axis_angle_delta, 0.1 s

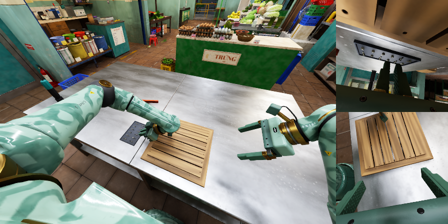R 460 -137 192, 1 59 -81, 100 -3 -1, 110. L 426 300 43, -12 78 -62, -99 -16 0, 10. Base. Head 23 46. Camera 162 31 562, 64 27 -72, 39 -92 0

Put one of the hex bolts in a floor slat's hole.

right position: 0.0 0.0 0.0
left position: -0.2 1.2 -0.9; rotation: 0.00 0.07 -1.00 0.5; gripper: 1.0
base: 0.0 0.0 0.0
head: 0.1 -0.1
